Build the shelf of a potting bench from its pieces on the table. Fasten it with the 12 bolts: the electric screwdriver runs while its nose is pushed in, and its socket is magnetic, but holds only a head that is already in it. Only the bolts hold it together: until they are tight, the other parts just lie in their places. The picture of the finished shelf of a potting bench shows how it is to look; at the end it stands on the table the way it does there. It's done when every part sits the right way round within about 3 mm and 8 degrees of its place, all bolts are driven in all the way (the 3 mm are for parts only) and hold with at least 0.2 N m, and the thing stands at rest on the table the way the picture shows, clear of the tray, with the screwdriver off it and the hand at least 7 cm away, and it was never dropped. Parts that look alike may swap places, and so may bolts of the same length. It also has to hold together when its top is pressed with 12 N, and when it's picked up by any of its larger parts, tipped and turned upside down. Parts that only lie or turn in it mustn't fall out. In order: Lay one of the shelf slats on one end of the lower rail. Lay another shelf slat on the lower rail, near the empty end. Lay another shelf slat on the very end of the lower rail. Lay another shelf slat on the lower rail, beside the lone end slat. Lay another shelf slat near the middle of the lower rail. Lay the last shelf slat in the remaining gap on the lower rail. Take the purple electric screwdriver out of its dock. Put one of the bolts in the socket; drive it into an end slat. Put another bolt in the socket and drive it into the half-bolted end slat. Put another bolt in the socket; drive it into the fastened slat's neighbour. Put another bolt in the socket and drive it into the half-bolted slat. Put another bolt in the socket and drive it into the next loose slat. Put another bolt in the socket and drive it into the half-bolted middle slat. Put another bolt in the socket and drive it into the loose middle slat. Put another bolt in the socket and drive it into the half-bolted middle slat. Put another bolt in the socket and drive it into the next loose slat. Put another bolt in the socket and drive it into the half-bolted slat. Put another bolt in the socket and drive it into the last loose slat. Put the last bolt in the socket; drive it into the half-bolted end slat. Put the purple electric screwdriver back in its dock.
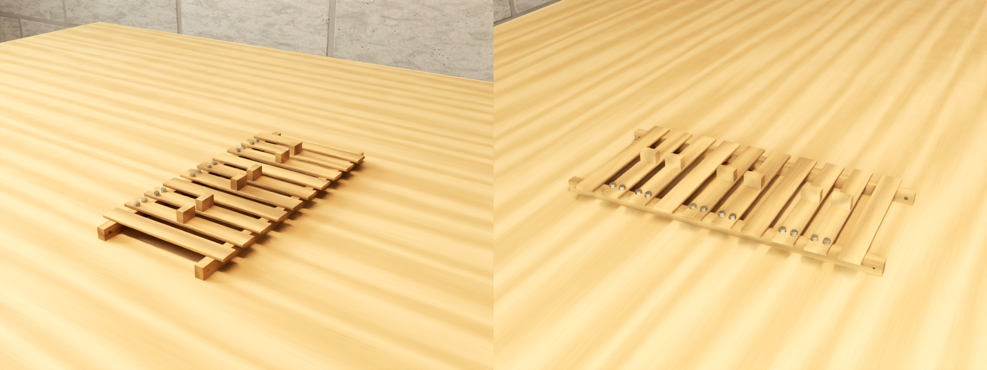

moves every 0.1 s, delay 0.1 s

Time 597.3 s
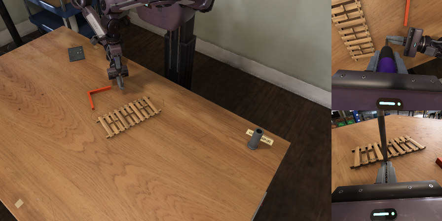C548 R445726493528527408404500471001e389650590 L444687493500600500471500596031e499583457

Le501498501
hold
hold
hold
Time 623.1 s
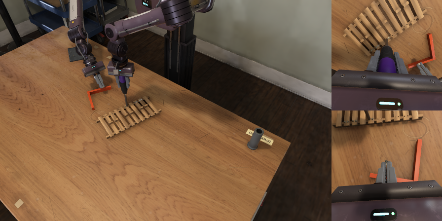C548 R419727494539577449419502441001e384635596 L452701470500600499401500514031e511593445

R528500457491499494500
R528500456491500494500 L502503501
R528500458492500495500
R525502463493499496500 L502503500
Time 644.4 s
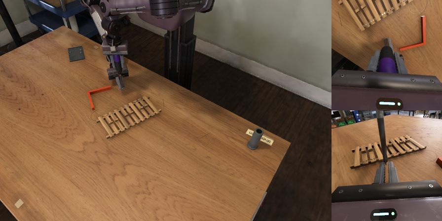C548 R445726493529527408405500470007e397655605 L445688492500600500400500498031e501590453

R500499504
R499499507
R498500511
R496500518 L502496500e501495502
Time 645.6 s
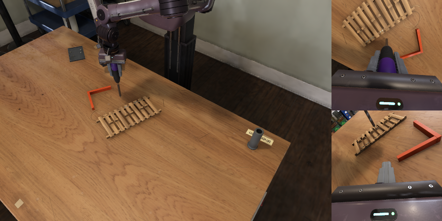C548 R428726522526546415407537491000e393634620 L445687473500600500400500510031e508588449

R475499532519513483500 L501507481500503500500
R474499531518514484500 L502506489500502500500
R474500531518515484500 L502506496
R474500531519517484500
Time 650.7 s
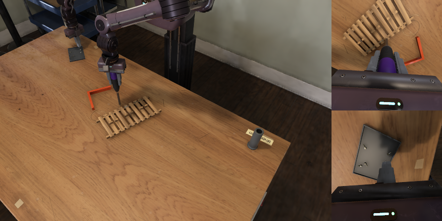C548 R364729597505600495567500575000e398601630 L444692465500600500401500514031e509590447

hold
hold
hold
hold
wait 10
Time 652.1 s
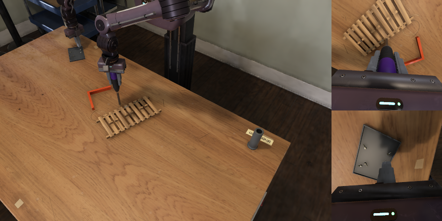C548 R364729597505600495567500575000e398601630 L444692465500600500401500514031e509590447

hold
hold
hold
hold
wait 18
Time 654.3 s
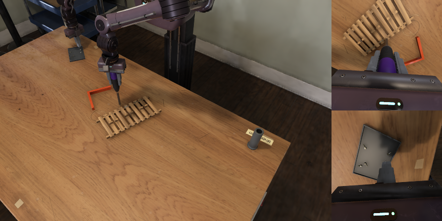C548 R364729597505600495567500575000e398601630 L444692465500600500401500514031e509590447

hold
hold
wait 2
R501500501501502501500 L501500500
R500502501501503501500 L501503500
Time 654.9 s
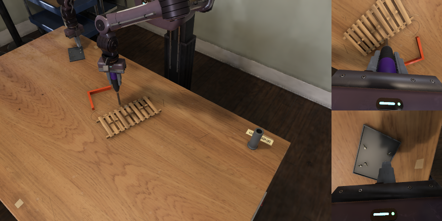C548 R364729597505600496567500574000e398601630 L444692465500600500401500514031e509590447

R500505501502505502500 L501506500
R498509502503508503500 L501507500
R499511503503508503500 L502508500
R499510502502506503500 L502507500
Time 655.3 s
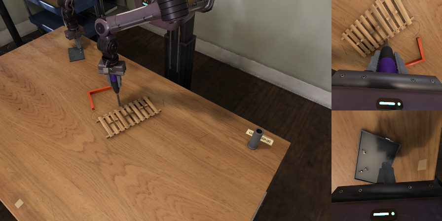C548 R363733598502600499574500568000e397603629 L444695465500600500401500514031e509591447

R500508501 L502505500
R500506501 L501503500
R501504500 L501502501
R502503500500500500500 L501501501
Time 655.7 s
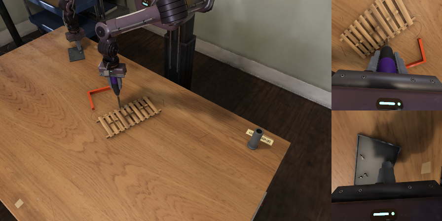C548 R363737598500600500576500565000e396606628 L444698465500600500401500514031e508593447

hold
L502500500
hold
R501500501
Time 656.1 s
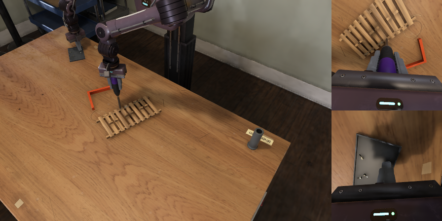C548 R363737598500600500576500565000e396606628 L444699465500600500401500514031e508594447

R500500501 L501499500
R499500502
R498500503 L501499501
R498500505
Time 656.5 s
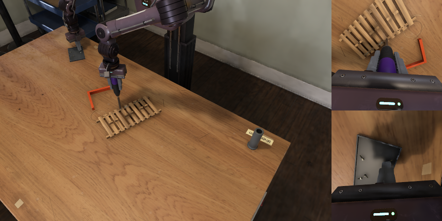C548 R362737599500600500576500565000e396606628 L444699465500600500401500514031e508594447

R498500505
R498500505
R498500505
R497500505
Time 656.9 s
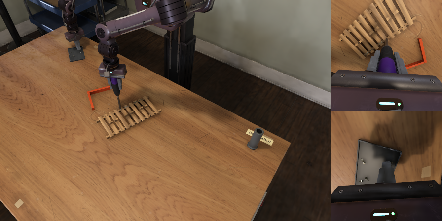C548 R361737601500600500576500565000e396606628 L444699465500600500401500514031e507594447

R497500505
R497500505
R498500505
R499500504
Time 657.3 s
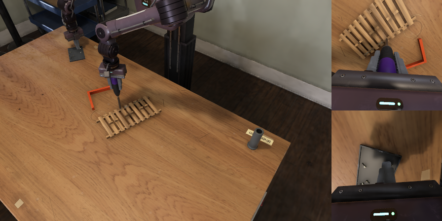C548 R359737603500600500576500565000e396606628 L444699465500600500401500514031e507594447

R499500504
R499500503
hold
R500500502
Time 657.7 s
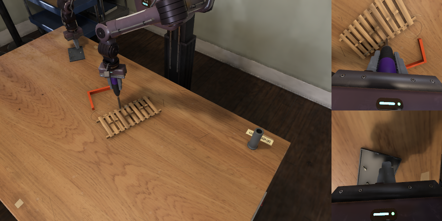C548 R358737604500600500576500565000e396606628 L444699465500600500401500514031e508594447

hold
hold
R502499500
R502498500
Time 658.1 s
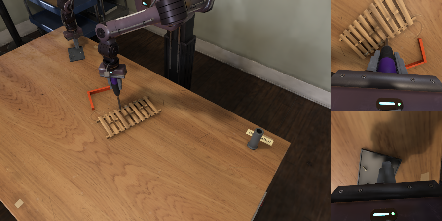C548 R358737604500600500576500565000e396606628 L444699465500600500401500514031e508594447

R501496500
R501493500
R501493500
hold
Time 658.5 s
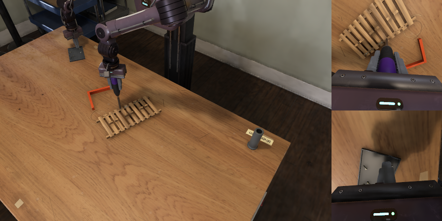C548 R358736604500600500576500565000e396605628 L444699465500600500401500514031e508594447

hold
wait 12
R502498500500500500514
R502495501500500500509
R501491501 L502499500
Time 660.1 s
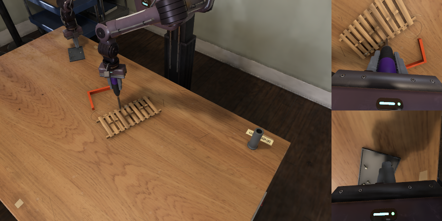C548 R358735604500600500576500565000e396605629 L444699465500600500401500514031e508594447

R502487500500493500500e504496504
R505484500500485499500 L502500500
R507484500500474499500
R509488501500462498500 L501500500
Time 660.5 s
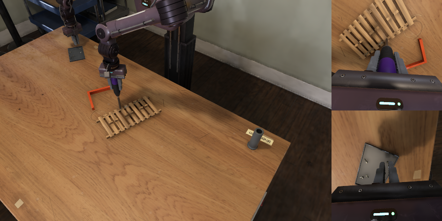C548 R359729604501600500565499576008e398602630 L444699465500600500401500514031e508594447

R510493501500456497500
R510496501500455497500 L501500500
R510497502499459497500 L501500500
R509499501499464498500
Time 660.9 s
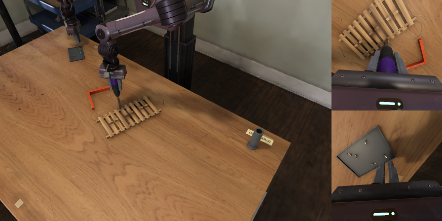C548 R363727605504600502505498600008e399598630 L444700465500600500401500514031e507595447

R507502501499472498500 L502500501
R505505501499479499500
R503507501499488499500
R502507500500495500500
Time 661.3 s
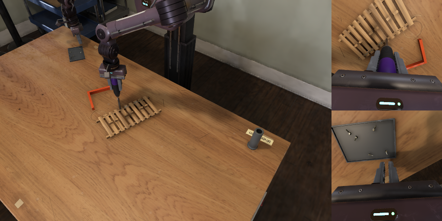C548 R365728605506600502466500594008e398598629 L444700465500600500401500514031e507595447

R502505499
R502501500500500500500
hold
hold
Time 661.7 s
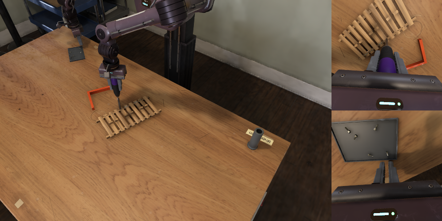C548 R365730605506600502464500593008e397600629 L444700465500600500401500514031e507595447

R501499500
hold
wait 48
R501500501501500499500
R500501501502499496500 L502501500
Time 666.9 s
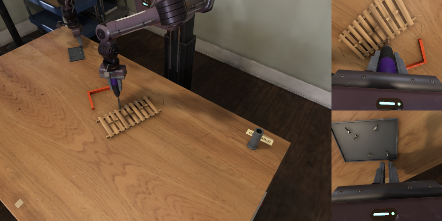C548 R365730605506600503464500593008e397600629 L444700465500600499401500514031e507595447

R500502500504498492500 L501502500
R499503500507496486500
R498505500509495482500 L501503500
R498506500508496481500
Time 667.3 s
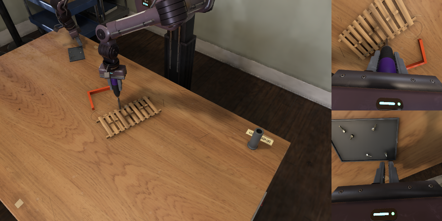C548 R364732605522597511460499592008e394609626 L444700465500600500401500514031e507595447

R501507500507497484500
R504508499505498489500e491534471 L502502500
R503506499503498494500
R500504499
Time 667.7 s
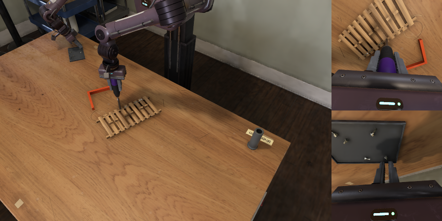C548 R364736605541589520456500590008e389629616 L444701465501600500401501514031e507595447

R501504500e497504491 L502502501500500501500
R501503501
R501501500500500500503
R502500501500500500503 L501502500
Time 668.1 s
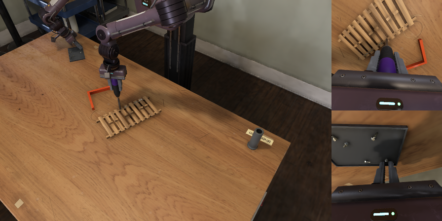C548 R363737605542589521456500590008e388631612 L444701465500600500401500514031e507595447

R501499500500500500503
R501499500500500500503
R502499500500500500496
hold
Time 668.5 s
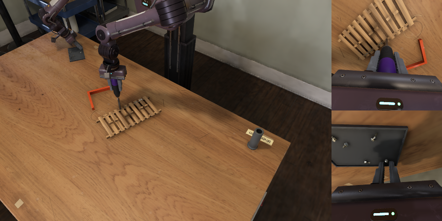C548 R363738605542588521456500590011e388632612 L444701465500600500401500514031e507595447

hold
R501499500
hold
hold
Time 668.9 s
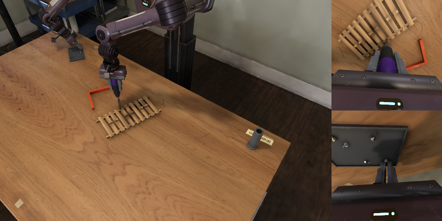C548 R363738605542588521456500590004e388632612 L444701465500600500401500514031e507595447

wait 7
R500499500
R499500500499500503500
R498500499496500508500
R497500499493500514500
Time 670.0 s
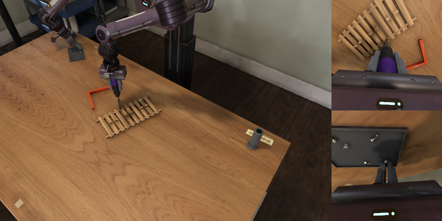C548 R363738605541589520456500590004e388631613 L444701465500600500401500514031e507595447

R497501499490500520500
R498501498489500521500
R500500497491500516500
R500500498494500511500
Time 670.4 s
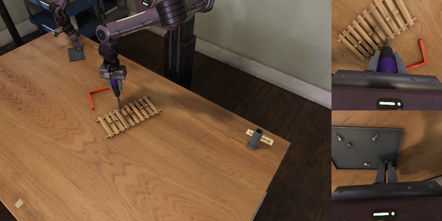C548 R361739604516598509455499590004e393615625 L444701465500600499401500514031e507595447

hold
R501500500499500502495
hold
R502500501
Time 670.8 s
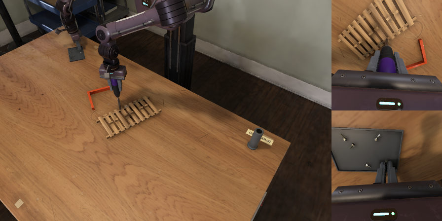C548 R361739604506600503455500589004e395609627 L444701465500600500401500514031e507595447

hold
hold
hold
hold
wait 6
